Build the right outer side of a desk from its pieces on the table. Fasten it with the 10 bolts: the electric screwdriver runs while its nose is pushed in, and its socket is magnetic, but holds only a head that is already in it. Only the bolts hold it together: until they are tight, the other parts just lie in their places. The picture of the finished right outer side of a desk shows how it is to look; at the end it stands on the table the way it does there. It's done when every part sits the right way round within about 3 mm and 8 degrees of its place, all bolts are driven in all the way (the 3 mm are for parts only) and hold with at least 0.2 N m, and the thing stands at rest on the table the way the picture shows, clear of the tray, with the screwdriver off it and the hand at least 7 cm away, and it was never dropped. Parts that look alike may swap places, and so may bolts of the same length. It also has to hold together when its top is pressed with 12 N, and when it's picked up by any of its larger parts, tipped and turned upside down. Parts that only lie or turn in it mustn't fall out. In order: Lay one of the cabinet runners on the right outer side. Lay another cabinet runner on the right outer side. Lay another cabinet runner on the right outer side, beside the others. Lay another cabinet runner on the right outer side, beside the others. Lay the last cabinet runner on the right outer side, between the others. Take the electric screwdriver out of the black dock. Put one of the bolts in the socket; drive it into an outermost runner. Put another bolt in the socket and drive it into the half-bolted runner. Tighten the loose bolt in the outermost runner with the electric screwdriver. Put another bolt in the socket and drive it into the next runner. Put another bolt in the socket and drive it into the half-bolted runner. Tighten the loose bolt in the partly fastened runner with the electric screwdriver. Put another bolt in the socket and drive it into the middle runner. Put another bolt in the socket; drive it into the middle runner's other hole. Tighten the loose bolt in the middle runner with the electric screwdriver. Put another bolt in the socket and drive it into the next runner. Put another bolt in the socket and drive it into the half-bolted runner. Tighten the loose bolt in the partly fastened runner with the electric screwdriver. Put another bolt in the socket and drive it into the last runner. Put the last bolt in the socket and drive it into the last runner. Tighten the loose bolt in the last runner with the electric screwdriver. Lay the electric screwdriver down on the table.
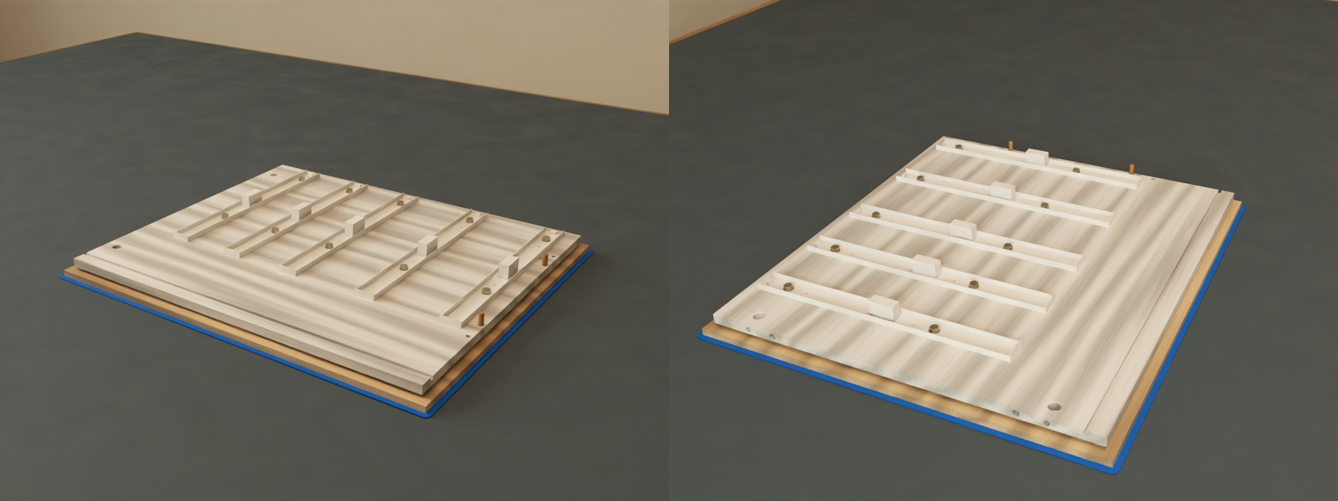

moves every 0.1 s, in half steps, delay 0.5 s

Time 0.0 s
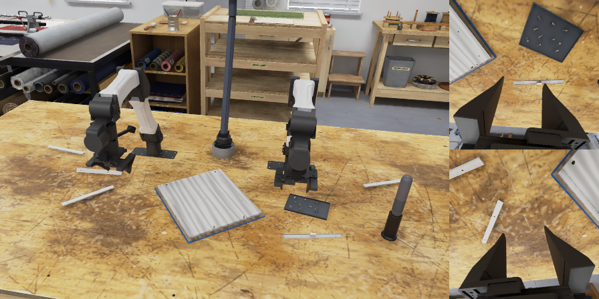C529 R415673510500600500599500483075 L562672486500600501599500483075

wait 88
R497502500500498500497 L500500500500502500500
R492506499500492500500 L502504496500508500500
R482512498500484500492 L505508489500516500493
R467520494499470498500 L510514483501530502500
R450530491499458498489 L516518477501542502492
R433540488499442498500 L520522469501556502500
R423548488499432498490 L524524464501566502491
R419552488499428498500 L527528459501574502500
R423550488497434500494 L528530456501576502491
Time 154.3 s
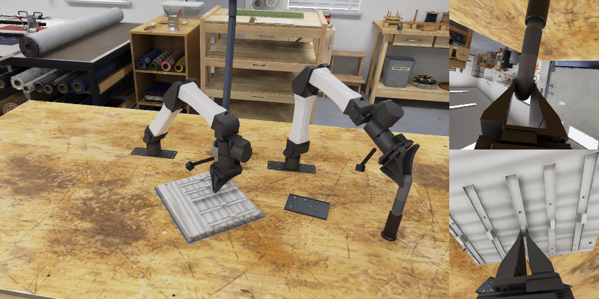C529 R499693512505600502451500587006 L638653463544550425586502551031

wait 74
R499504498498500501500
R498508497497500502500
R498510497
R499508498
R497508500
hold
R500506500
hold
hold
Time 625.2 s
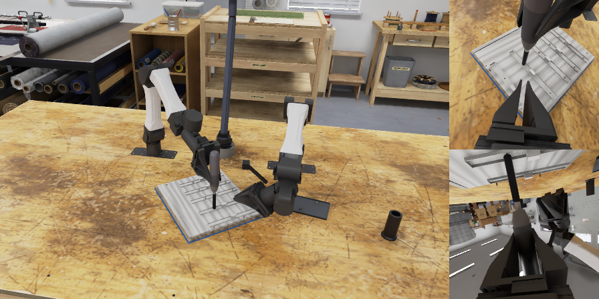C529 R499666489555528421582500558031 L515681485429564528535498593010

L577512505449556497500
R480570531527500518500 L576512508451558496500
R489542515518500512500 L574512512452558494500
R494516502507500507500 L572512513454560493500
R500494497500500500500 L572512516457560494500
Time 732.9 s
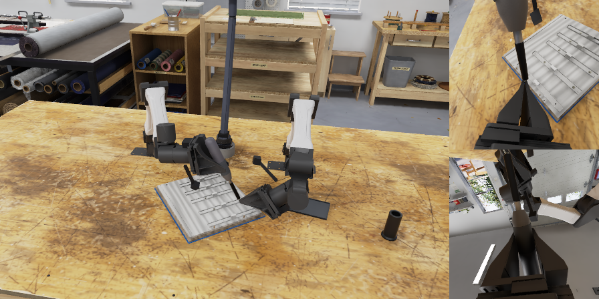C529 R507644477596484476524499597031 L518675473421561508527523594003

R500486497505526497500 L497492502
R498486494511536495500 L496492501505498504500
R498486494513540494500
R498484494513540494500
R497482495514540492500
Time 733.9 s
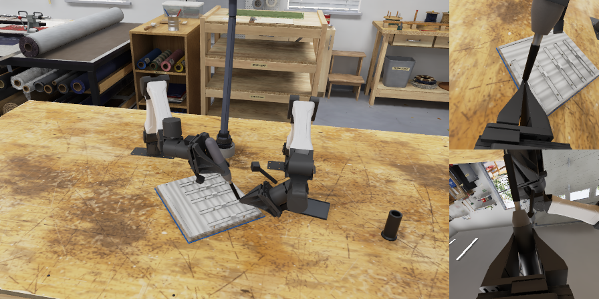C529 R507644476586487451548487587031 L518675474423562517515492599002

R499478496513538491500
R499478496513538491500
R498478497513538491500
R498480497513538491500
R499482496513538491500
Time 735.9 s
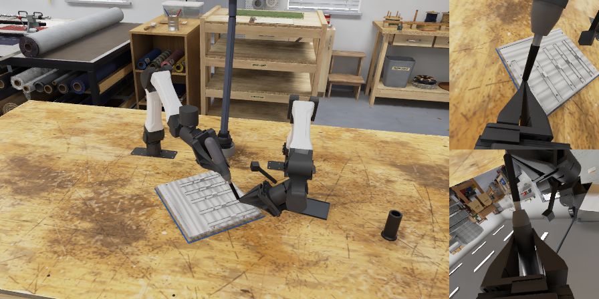C529 R505644475557497418578469555031 L518674474423562517515492599002

hold
hold
hold
hold
hold
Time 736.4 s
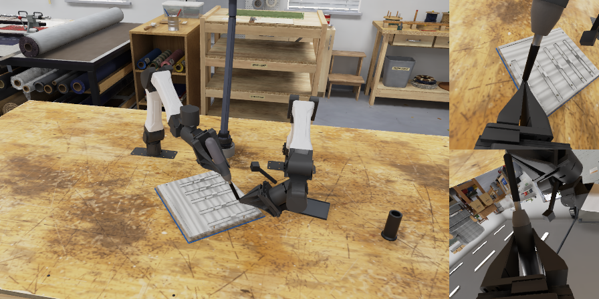C529 R505644474556498417578469554031 L518675474423562516514493599002

hold
hold
hold
hold
hold
hold
hold
L504506502
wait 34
L503506500502500496508
hold
hold
hold
L503504500
L507504500499500498500
R502450496484500491500 L509506499
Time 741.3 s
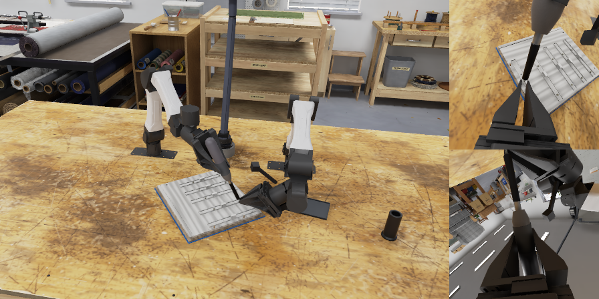C529 R505644474556498417578469554031 L518675474423562516514492599010

R503456493487500495500 L512512496
R505464489490500502500 L514516495
R508478487495500511500 L515520497
R509492481499500520500 L513520498
R512504479505498528500 L510520498
R516512477507496534500 L508518497
R516516474508496536500
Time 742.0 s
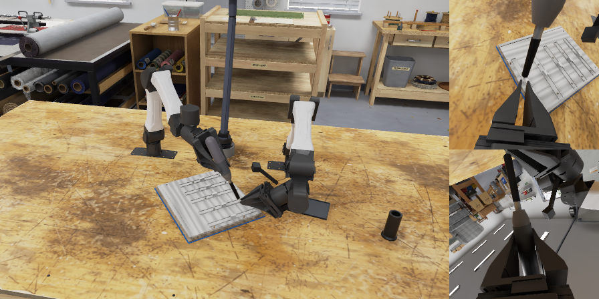C529 R505643474556498417578470554031 L520676473424562516514492599010

R516518474507494534500
R514518475505494528500
R515516480502494520500
R515510482498496514500
R514502485495496506500
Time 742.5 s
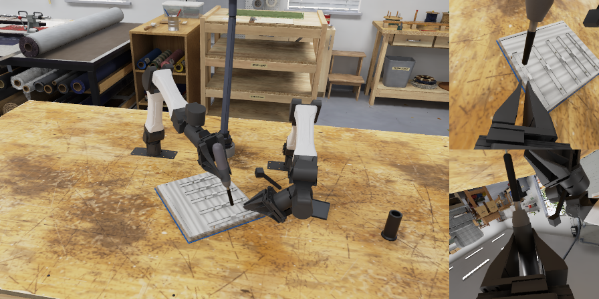C529 R507650471556518419583483553031 L522680473424563516514492599010

R512494486
R511486488489500495500
hold
R510476486
hold
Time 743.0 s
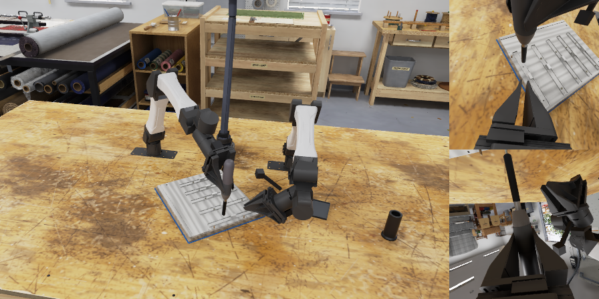C529 R509660469552542426582499557031 L522680473424563516514492599010

hold
hold
hold
hold
hold
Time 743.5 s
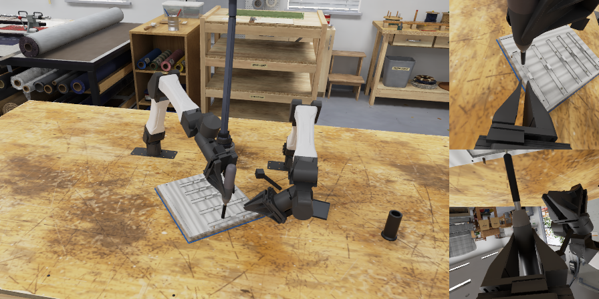C529 R510664469551544426582500557031 L522680473424563516514492599010

hold
hold
hold
hold
hold
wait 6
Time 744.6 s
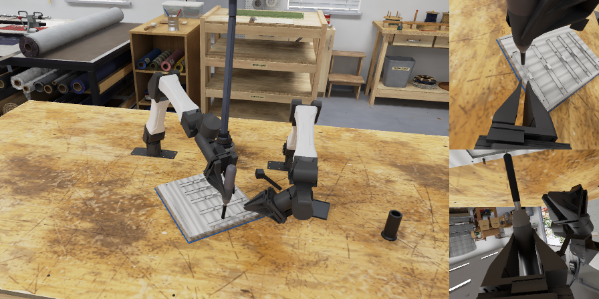C529 R510664469551544426582500557031 L522680473424563516514492599010

hold
hold
hold
hold
hold
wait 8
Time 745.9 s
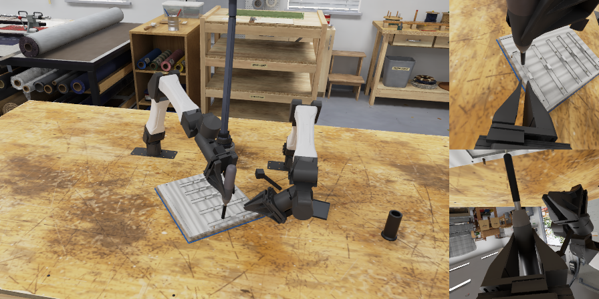C529 R510664469551544426582500557031 L522680473424563516514492599010

hold
hold
hold
hold
hold
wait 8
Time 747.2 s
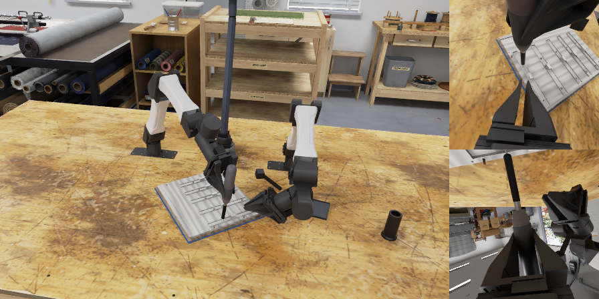C529 R510664469551544426582500557031 L522680473424563516514492599010

hold
hold
hold
hold
hold
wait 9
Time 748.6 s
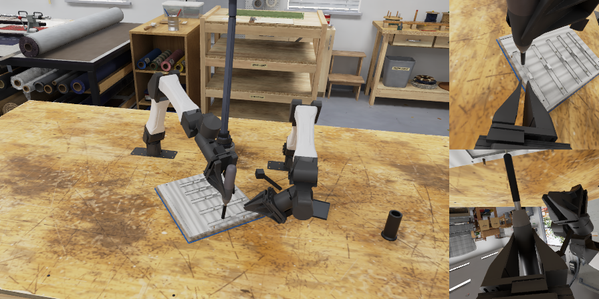C529 R510664469551544426582500557031 L522680473424563516514492599010

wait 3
R514476488490500492500
R516478489
R514478488
R511476488
R508478487490502492500
R508480487
R506476488
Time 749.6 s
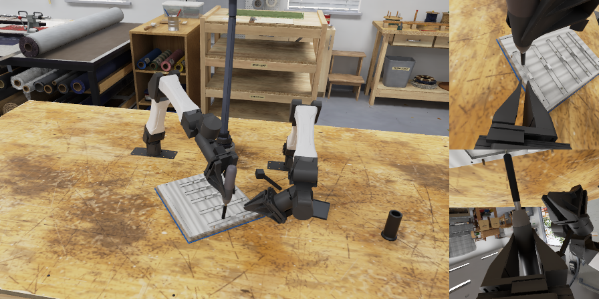C529 R510664469551544427582500557031 L522680473424563516514492599010

R506474488
R508476490491500494500
R508478490
R506478488491500494500
R508480487
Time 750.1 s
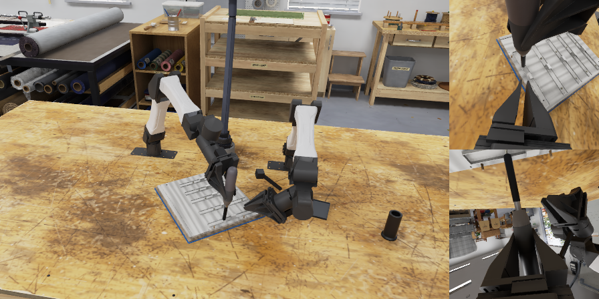C529 R511666469551545426582500557031 L522680473424563516514492599010

hold
R510480486
hold
R508476490488500494500
R500474500481500487500
R490472510473500482500
R488476518469500480500
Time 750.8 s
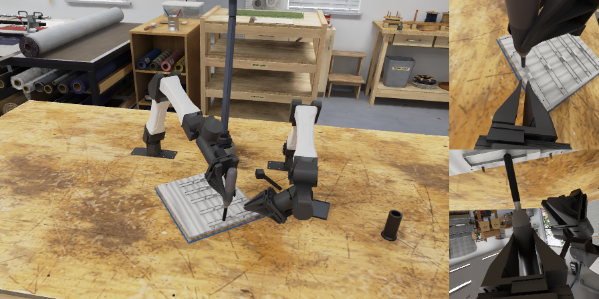C529 R511667469551545427582500557031 L522680473424563516514492599010

R489480520473500482500
R492482510481500487500
hold
hold
hold
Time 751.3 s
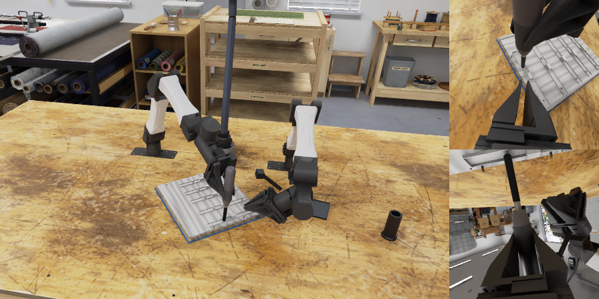C529 R509666470552538424582500557031 L522680473424563516514492599010

hold
hold
hold
hold
hold
hold
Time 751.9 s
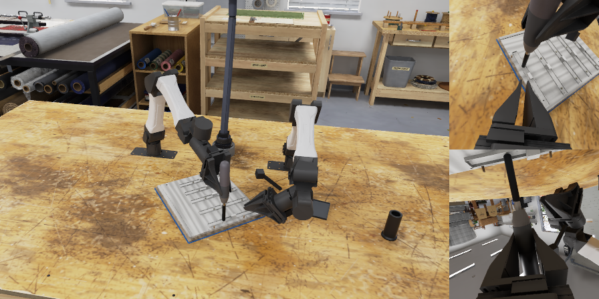C529 R507666473554528421583500556031 L522680473424563516514492599010

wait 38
R503488498495500496500 L503504500499500498500
R501502502500500500500 L511504505500500493500
R497520507505500504500 L523506508501498487504
R490542514513500508500 L539510517502494479500
R483562521521500512500 L556518527504490471500
R480582531527500518500 L572522537504488461500
R478594538532500521500 L584526544502484454500
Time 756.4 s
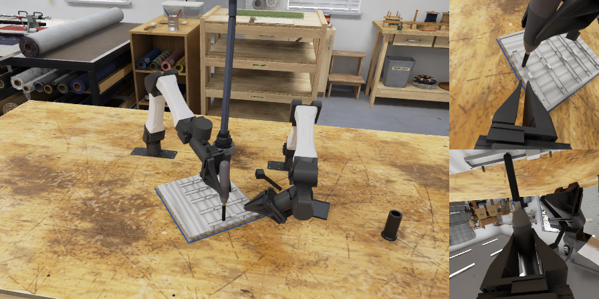C529 R507666474554527421583500556031 L523681473424563516514492599010

R475594537 L592528551502482450500
L593530557502480447505
L592530562503478444500
R479578532530500518500 L585528563502478447500
R488550521519500513500 L575528562502478450500
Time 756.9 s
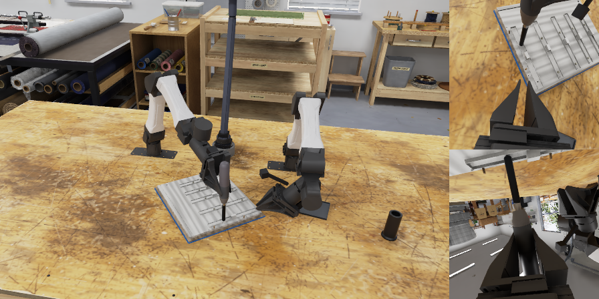C529 R507668474554528421582500557031 L534684478439578513505488599014

R495522511510500508500 L563528556499480457500
R497498500501500502500 L554524545499484464500
R502486496496500498500 L540520533499488474500
R503486498 L525516522500492483500
R502488496 L512512514
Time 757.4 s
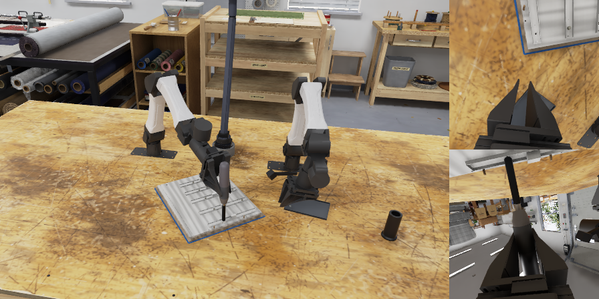C529 R507668474554528421582500557031 L555691492475597507484489598019

L505506507499498496500
hold
hold
hold
hold
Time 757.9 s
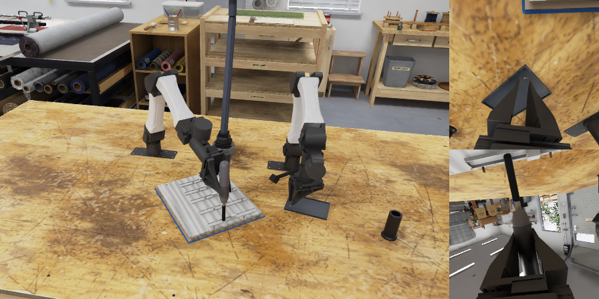C529 R507666474555527421582500557031 L565696500497600505471494596019

hold
hold
hold
hold
hold
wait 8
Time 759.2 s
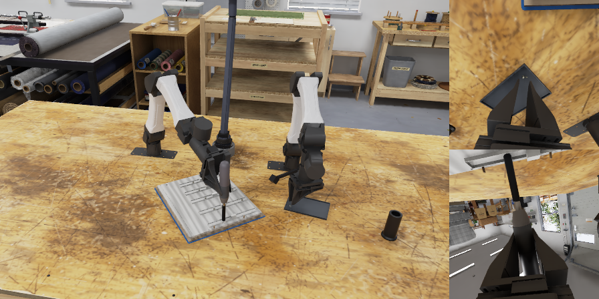C529 R507666474554527421582500557031 L565697501498600505471495596019

hold
hold
hold
hold
hold
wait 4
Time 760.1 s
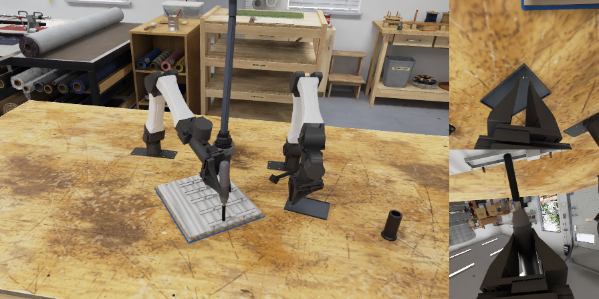C529 R507666474554527421582500557031 L565697501498600505471495596019

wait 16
L502502499
L502508499
L500514500
L501520502
L501520502
L500516500
L502512499
L502506499
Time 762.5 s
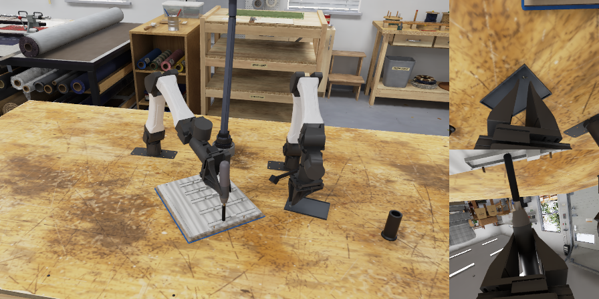C529 R507666474554527421582500557031 L565697501498600505471495596019

hold
L500502500502500499491
hold
L500502497500500500497
hold
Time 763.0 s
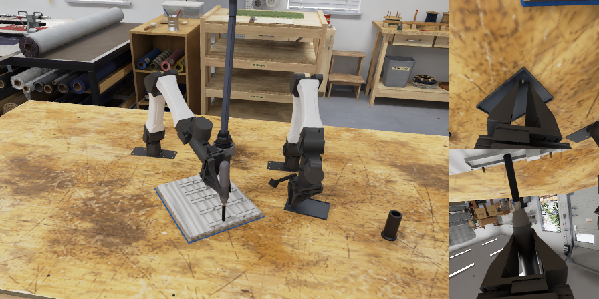C529 R507666474554527421582500557031 L565701501498600505471495596019

L502502499
hold
hold
hold
hold
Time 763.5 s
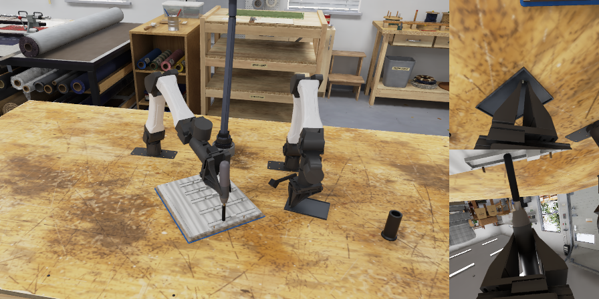C529 R507666474554527421582500557031 L565701501498600505471494596011

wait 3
L500498500
L500494500
L503488500500506500500
L502484499500516500500
L500484500498534501500
L500490500500552503500
L500494500500564503500
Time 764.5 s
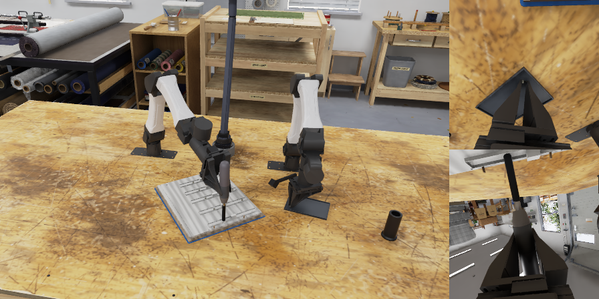C529 R507666474554527421582500557031 L565701501498600505471494596011

L500498500500572503500
L500498500498574504500
L502500499498574504500
L502500499500574503500
L500500500500574503500
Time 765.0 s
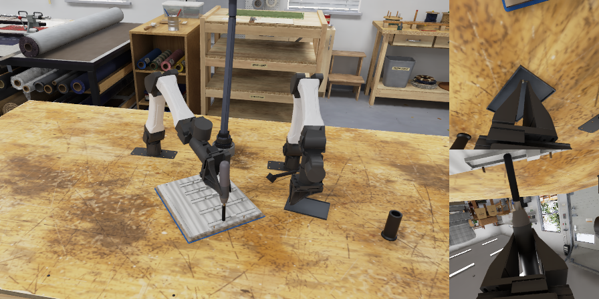C529 R507666474554527421582500557031 L565698501498600505495494600011

L500498500501576504500
L500498500499574506500
L502500499498574504500
L502500499498574504500
L500500500500574503500
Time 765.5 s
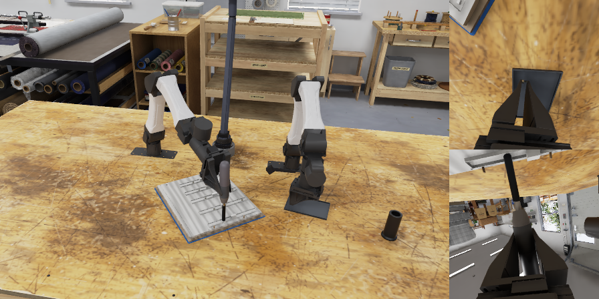C529 R507666474554527421582500557031 L565697501499600505552496585011

L499500498500574503500
L499500498501574504500
L502500499499574506500
L502502499498572504500
L502506499500568503500
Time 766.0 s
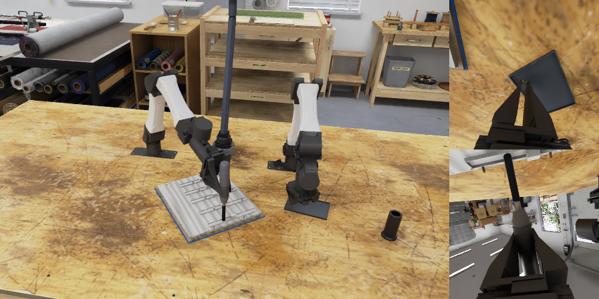C529 R507666474554527421582500557031 L565697501498600505591499540011

L500510500500552503500
L500514500500534503500
L500514500500520500500
L500512500500510500508
L500508500
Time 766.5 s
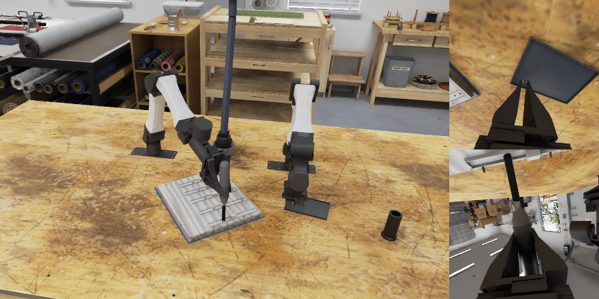C529 R507666474554527421582500557031 L565697501499600505598502482011

hold
L499502498500500500500
hold
hold
hold
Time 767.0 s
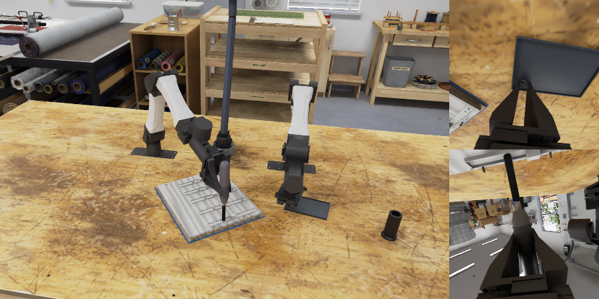C529 R507666474554527421582500557031 L565700501499600506592503461019

hold
hold
hold
L500498500
L500492500
L500486500500496500500
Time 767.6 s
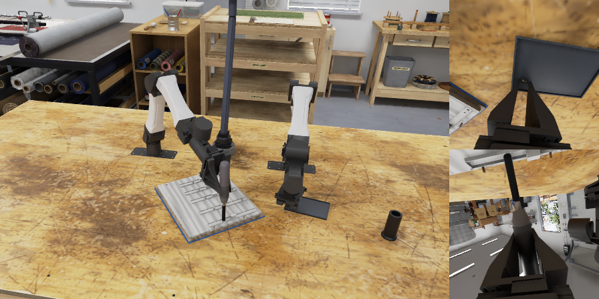C529 R507666474554527421582500557031 L565700501499600506592503461019

L500480500500492500500
L498478501500482500500
L500478500499472498503
L502482499500458497500
L502488499500446497494
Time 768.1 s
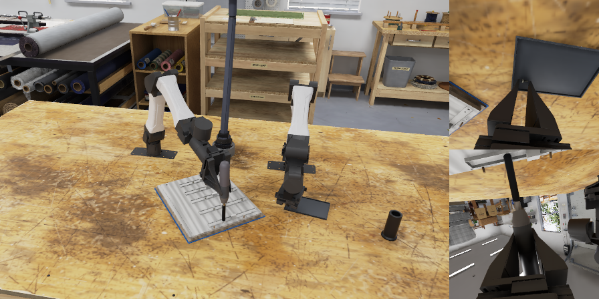C529 R507666474554527421582500557031 L565699501499600506592503461019

L502492499500438497500
L502494499500432497493
L503496498500430497500
L504498499502428496500
L503498500502426496500
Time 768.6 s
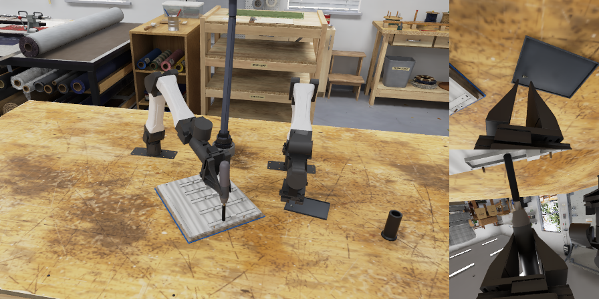C529 R507666474554527421582500557031 L566695501499600506598502482022

L502500499499426496497
L503500498499428496507
L504500499500428497500
L504500499500432497500
L503504500502436496500
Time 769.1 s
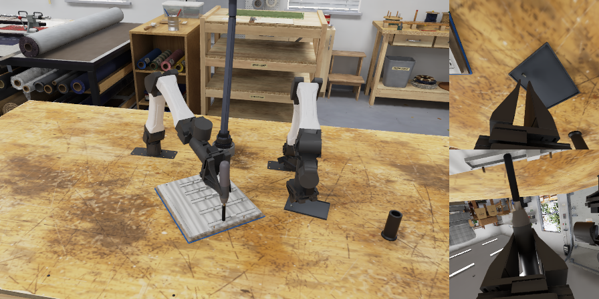C529 R507666474554527421582500557031 L566694500498600506593500537015

L502506499500446497500
L502506499500456497503
L502506499500468497500
L501508502500480500495
L501506502500490500500
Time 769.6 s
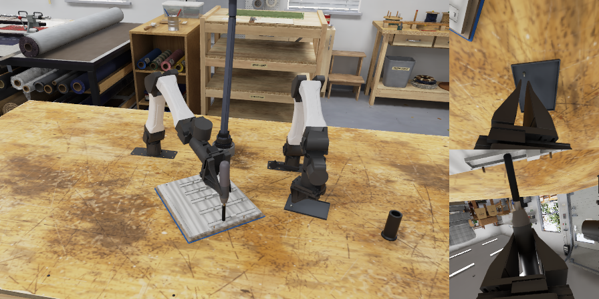C529 R507666474554527421582500557031 L567694500498600505558497581012

hold
hold
hold
hold
hold
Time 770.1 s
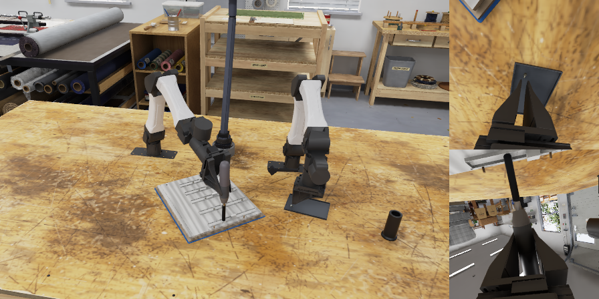C529 R507666474554527421582500557031 L567696500498600505533496594009

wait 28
L500506500
L500512500
L502520499
L502522499
L500518500
L500512500
L500508500
hold
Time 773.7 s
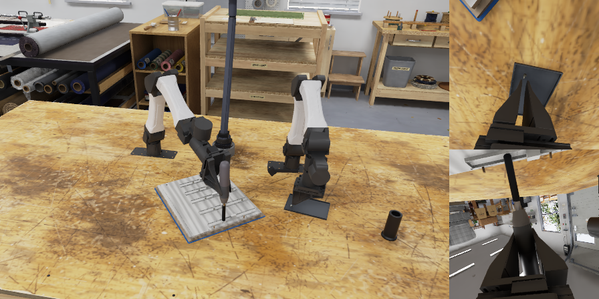C529 R507666474554527421582500557031 L567697500498600505532496595009

hold
hold
hold
hold
hold
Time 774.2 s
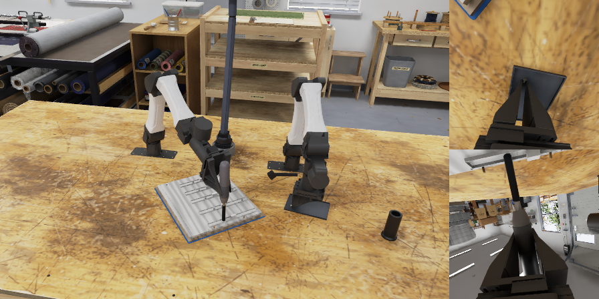C529 R507666474554527421582500557031 L567700500498600505532496595009

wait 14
L500502500500500500497
hold
hold
L502502499500500500497
hold
L500502500500500500504
hold
R500500500500500500500 L500500500
